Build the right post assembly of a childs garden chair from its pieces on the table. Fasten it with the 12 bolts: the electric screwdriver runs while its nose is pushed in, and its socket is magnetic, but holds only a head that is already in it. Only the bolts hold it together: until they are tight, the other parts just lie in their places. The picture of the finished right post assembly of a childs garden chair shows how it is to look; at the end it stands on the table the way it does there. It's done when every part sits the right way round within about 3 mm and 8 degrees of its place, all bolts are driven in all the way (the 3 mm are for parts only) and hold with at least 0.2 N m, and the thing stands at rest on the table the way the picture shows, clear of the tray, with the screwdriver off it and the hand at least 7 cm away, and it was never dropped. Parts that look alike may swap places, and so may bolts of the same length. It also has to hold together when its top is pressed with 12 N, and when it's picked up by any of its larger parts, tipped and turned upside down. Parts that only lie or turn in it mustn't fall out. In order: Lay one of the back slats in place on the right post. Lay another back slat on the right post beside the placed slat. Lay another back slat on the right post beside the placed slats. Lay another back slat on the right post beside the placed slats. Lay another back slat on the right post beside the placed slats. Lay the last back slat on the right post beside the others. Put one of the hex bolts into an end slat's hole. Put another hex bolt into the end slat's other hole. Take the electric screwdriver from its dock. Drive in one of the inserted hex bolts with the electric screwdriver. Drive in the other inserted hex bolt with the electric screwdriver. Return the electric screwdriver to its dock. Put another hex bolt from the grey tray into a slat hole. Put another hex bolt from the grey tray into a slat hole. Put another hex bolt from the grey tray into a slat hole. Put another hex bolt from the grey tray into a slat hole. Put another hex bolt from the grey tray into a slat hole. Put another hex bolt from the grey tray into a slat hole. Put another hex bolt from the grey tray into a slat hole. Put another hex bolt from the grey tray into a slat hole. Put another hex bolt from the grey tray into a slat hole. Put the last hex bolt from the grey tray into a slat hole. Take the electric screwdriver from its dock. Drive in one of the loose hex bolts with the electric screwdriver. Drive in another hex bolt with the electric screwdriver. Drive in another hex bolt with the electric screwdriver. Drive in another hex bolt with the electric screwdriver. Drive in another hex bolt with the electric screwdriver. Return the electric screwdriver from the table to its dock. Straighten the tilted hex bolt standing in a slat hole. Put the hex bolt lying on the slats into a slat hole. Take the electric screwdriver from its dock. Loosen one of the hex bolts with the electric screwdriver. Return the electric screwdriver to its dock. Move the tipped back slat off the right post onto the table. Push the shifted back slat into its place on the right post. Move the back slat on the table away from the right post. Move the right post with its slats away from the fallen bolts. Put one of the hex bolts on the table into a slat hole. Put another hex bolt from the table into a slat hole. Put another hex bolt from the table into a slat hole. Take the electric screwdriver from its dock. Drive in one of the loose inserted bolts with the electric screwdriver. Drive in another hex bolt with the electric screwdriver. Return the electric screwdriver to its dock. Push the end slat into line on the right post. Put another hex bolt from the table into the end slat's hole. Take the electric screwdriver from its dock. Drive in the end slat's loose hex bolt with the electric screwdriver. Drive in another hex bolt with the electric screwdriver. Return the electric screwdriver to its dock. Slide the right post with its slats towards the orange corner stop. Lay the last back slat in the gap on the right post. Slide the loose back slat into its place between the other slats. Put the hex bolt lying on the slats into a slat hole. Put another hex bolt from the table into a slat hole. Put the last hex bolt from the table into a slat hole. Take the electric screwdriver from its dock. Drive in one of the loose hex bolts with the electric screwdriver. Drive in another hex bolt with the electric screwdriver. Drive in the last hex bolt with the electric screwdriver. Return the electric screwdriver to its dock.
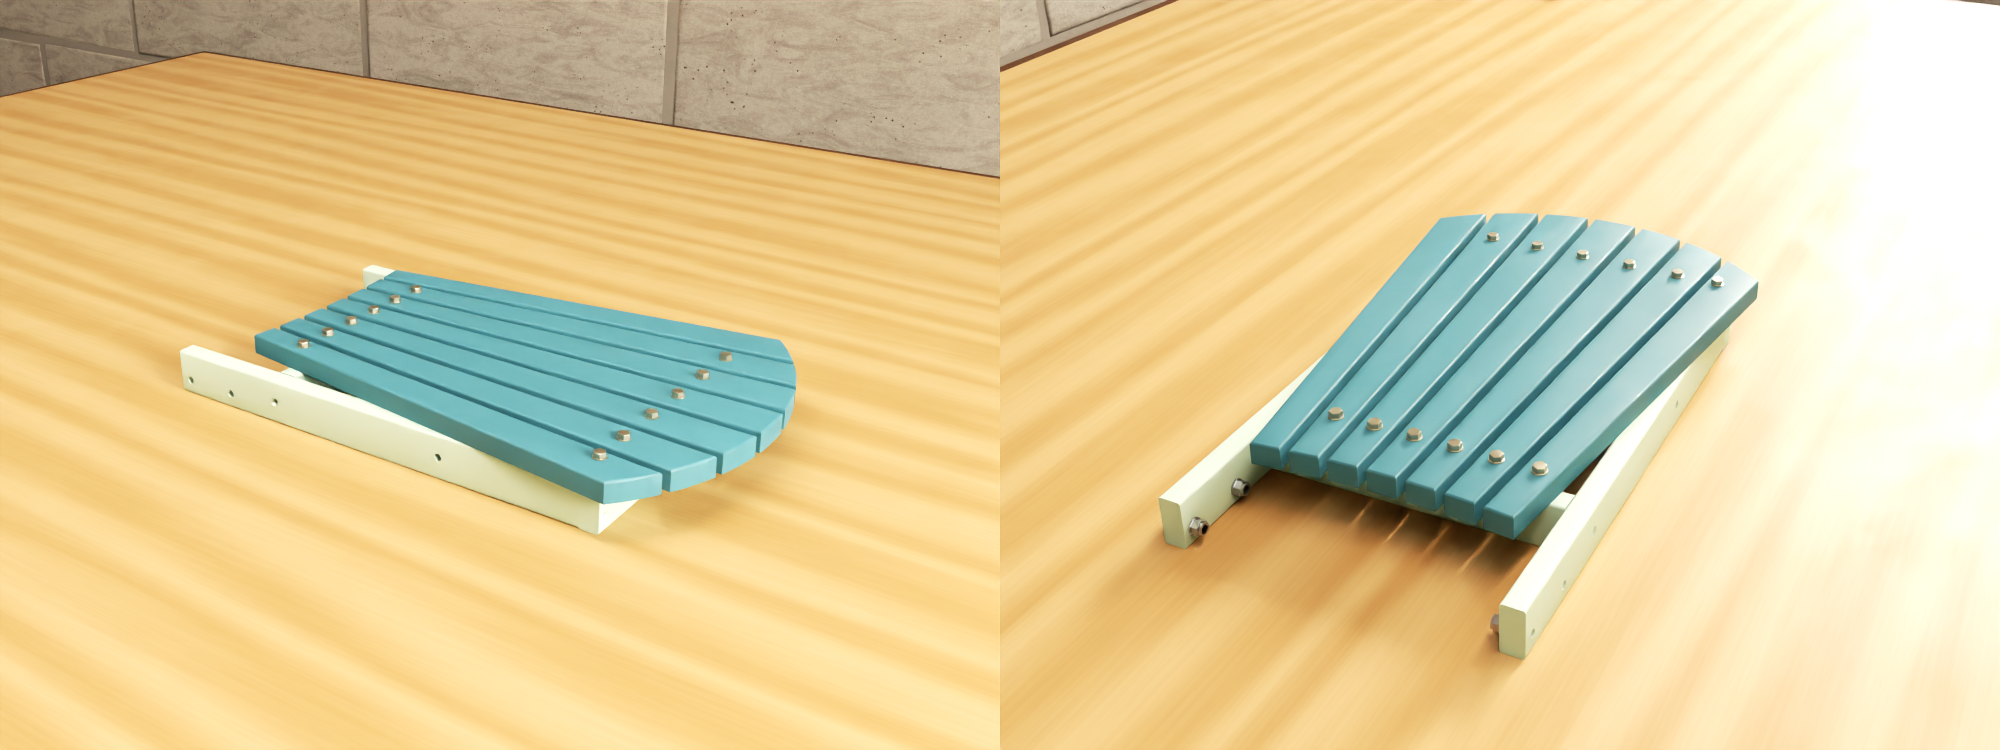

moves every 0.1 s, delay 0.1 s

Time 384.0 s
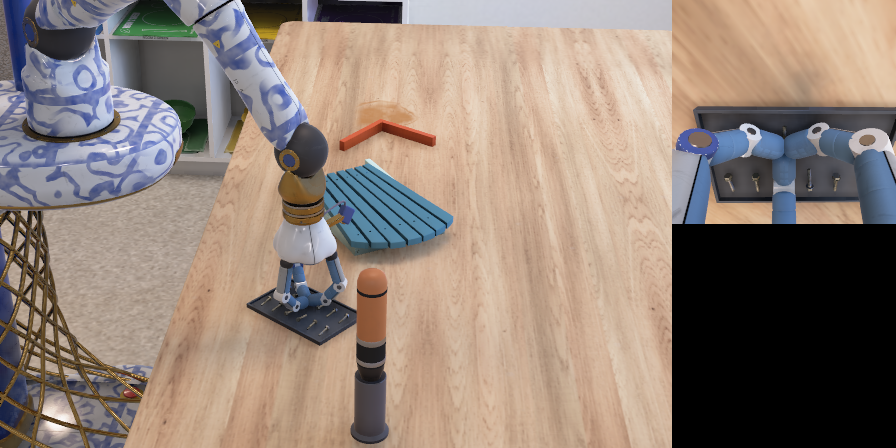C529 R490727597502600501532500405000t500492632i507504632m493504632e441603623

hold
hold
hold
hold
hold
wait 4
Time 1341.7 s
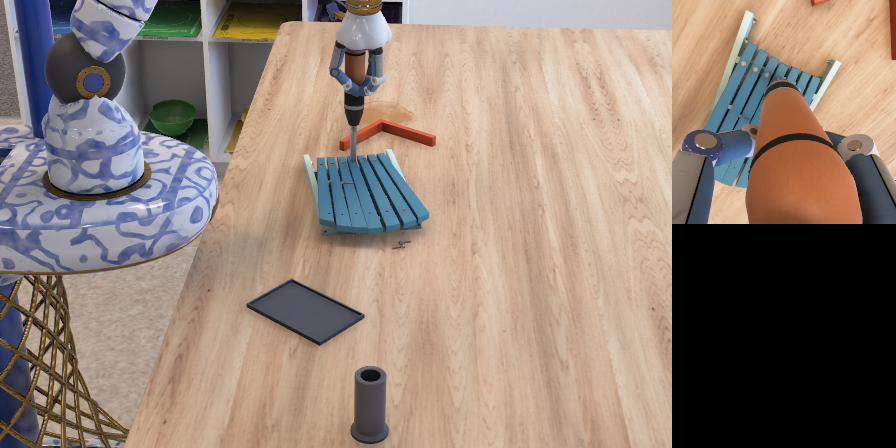C529 R512682697500600508600499508000t500490642i504505640m495500639e458578647

Rt500498501i503499501m497505503
Rt500497501i505500502m495506504
Rt500496502i506501503m494506504
Rt500495502i506502503m495504503
Ri506502502m495503502
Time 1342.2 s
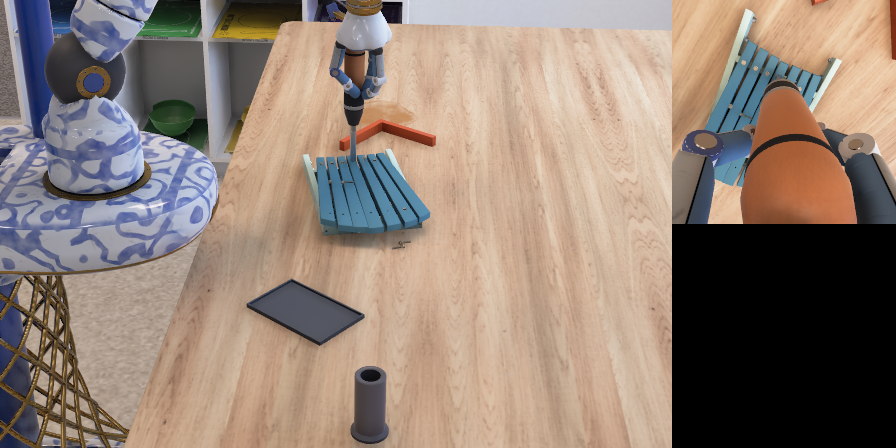C529 R512682697500600508600499508009t500486644i509507643m490506644e458578647

Rt500496502i505502502
Rt500497501i504501501m496502501
Ri503501501m497502501
hold
Ri502500501
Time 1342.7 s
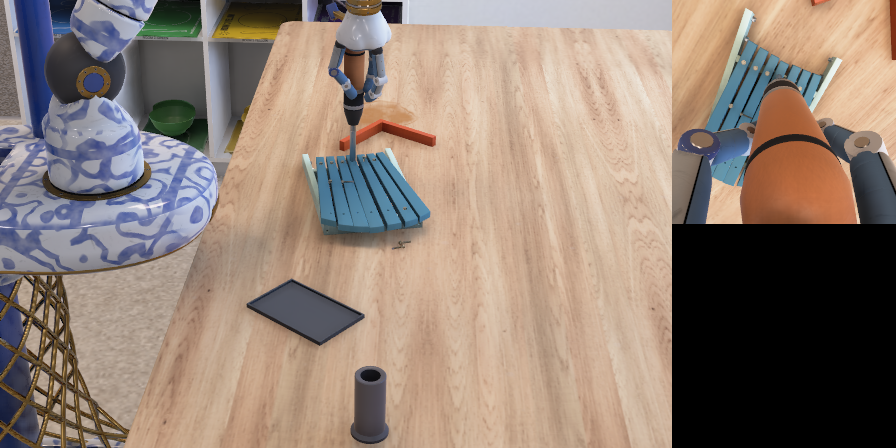C529 R512682697500600508600499508020t500481646i515510645m484509645e458578647

hold
hold
Rt500501500
Rt500501500
Ri501500500
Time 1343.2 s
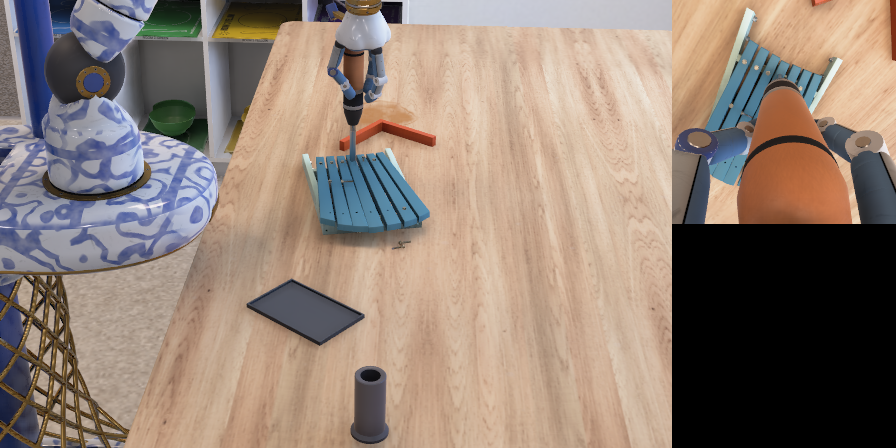C529 R512682697500600508600499509022t500480647i516510646m484509646e458578647

Rt500501500
hold
hold
hold
hold
